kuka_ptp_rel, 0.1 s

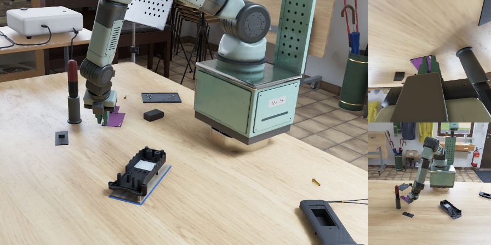R joints 16 59 -12 109 -42 26 -30, 330 -302 793, -29 -37 -88, 74 -67 4, 10. Camera 1019 914 1405, -59 -70 -40, -78 63 6

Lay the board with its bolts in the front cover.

PTP_REL {A1 0.97, A2 -1.91, A3 0.66, A4 0.59, A5 0.97, A6 1.12, A7 -0.60}
